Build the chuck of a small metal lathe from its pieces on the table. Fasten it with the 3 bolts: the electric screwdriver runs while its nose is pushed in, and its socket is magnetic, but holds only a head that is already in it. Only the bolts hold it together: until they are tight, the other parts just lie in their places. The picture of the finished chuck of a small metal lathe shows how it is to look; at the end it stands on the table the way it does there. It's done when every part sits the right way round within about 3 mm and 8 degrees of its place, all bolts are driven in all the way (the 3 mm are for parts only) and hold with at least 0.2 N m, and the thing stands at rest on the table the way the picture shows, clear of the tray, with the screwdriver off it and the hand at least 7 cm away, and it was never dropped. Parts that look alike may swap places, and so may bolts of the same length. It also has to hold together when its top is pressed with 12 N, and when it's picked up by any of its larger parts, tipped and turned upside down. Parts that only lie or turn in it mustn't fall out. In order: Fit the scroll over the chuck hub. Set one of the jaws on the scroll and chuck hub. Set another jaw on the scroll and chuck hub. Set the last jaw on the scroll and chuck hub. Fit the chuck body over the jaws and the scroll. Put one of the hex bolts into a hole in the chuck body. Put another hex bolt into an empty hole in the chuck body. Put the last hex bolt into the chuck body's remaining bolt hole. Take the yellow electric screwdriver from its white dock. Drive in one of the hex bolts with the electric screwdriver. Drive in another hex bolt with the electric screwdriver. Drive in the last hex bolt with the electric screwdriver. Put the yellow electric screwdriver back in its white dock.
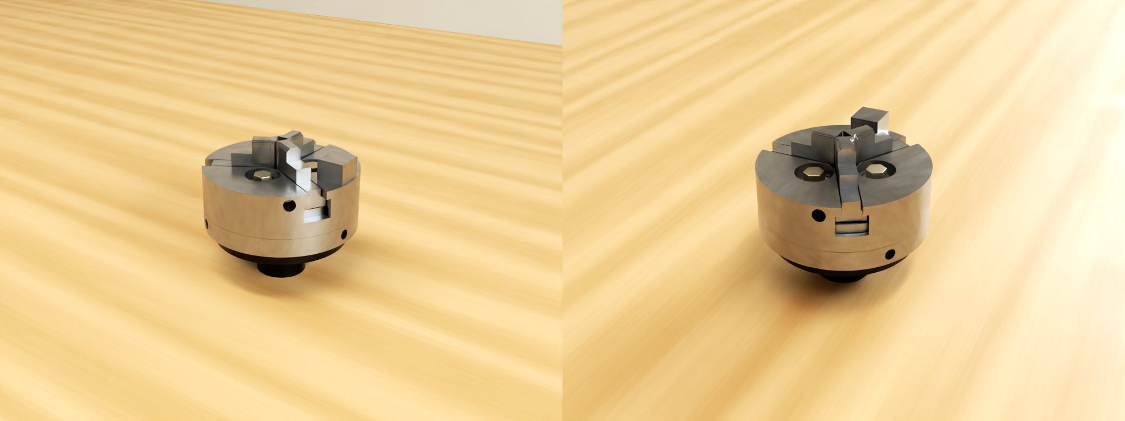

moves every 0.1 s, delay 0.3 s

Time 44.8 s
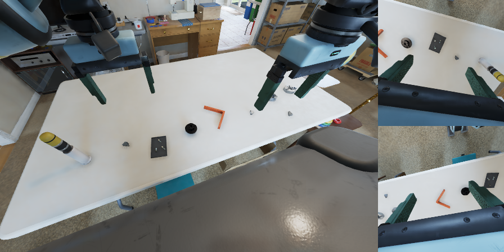C553 R553552306500600500406500466110e625502279 L461555314500600500406500466110e403521268 E480553

B500468500
B500466500
B500465500
B500464500
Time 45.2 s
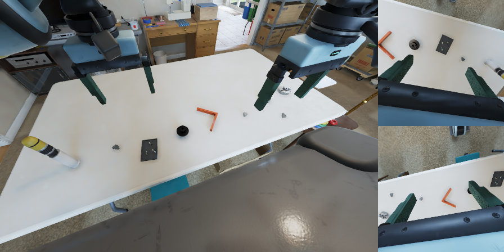C553 R553552306500600500406500465110e625502280 L461555314500600500406500466110e403521268 E480553

B500463500
B500462499
B500461499
B500461500
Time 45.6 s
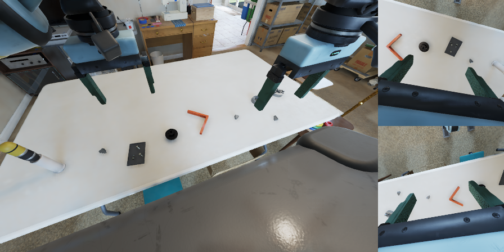C553 R553552306500600500406500465110e625502279 L461555314500600500406500466110e403521268 E480553

B500461500
B500462500
B500462500
B500462500
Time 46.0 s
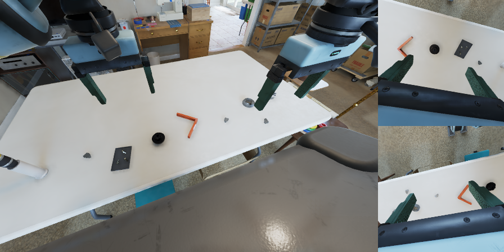C553 R553552306500600500406500465110e625502279 L461555314500600500406500466110e402521268 E480553

B500463499
B500465499
B500467500
B500469500
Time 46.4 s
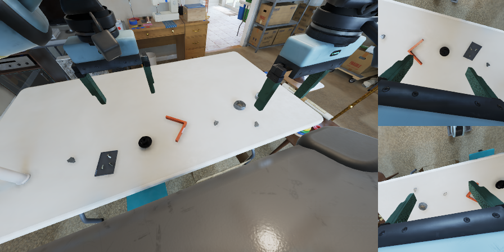C553 R553552306500600500406500465110e625502279 L461555314500600500406500466110e402521268 E480553

B500470500
B500472500
B500475500
B500478500
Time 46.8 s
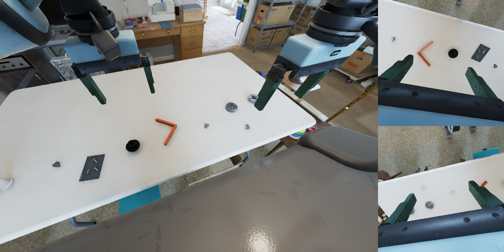C553 R553552306500600500406500465110e625502279 L461555314500600500406500466110e403521268 E480553

B500480500
B500483500
B500486499
B500490499
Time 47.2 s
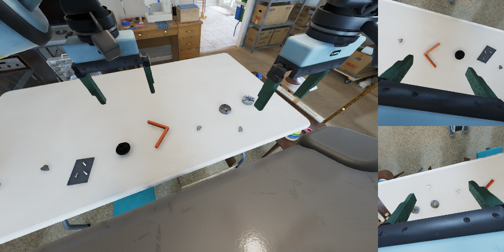C553 R553552306500600500406500465110e625502279 L461555314500600500406500466110e403521268 E480553

B500493500
B500496500
hold
hold
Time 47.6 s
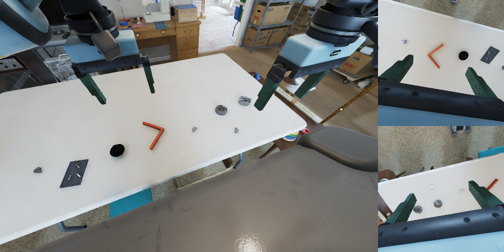C553 R553552306500600500406500465110e625502279 L461555314500600500406500466110e402521268 E480553

hold
hold
hold
hold
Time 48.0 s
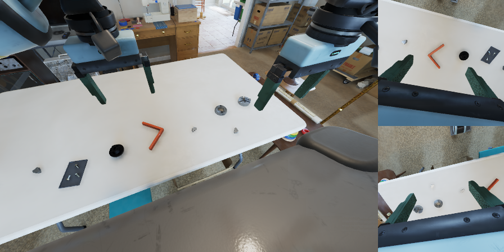C553 R553552306500600500406500465110e625502279 L461555314500600500406500466110e403521268 E480553

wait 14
R501500502500502501500
R502500504500504501500
R503499505500505502500
R504499507500507503500e505505496
R506500509499509504500
